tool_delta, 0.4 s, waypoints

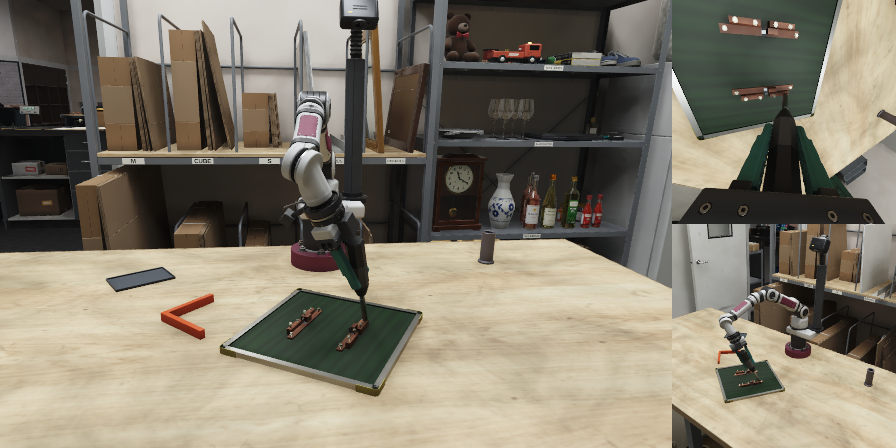R 48 311 802, 42 88 24, 39 -41 82, 33. Camera 1212, 0 25 97, 100 -2 0

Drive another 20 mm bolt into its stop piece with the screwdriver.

R495507484500500500469
